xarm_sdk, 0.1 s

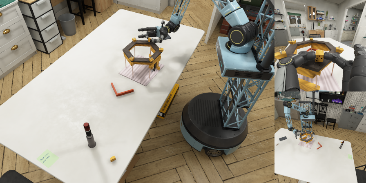R 673 -109 216, 64 77 -1, 77 -64 0, 20, tips 0 -25 158, 30 110 168, 0 19 160, -30 111 168. Base. Camera 581 1306 1154, 9 -67 -73, -99 -13 0
arm.set_servo_cartesian([673.4, -109.4, 216.3, -157.8, -89.3, 27.8])
arm.set_gripper_position(111)
arm.move_thumb(0.0, -24.6, 158.0)
arm.move_index(30.3, 110.5, 168.0)
arm.move_middle(0.0, 18.6, 160.4)
arm.move_ring(-30.3, 110.6, 167.6)
base.move(0.0, 0.0, 0.0)

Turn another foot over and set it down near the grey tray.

arm.set_servo_cartesian([673.6, -109.7, 212.4, -160.4, -89.3, 30.3])
arm.set_gripper_position(28)
arm.move_thumb(0.0, -23.4, 156.7)
arm.move_index(30.3, 110.2, 168.2)
arm.move_middle(0.0, 15.2, 159.4)
arm.move_ring(-30.3, 110.3, 167.8)
base.move(0.0, -0.1, 0.0)
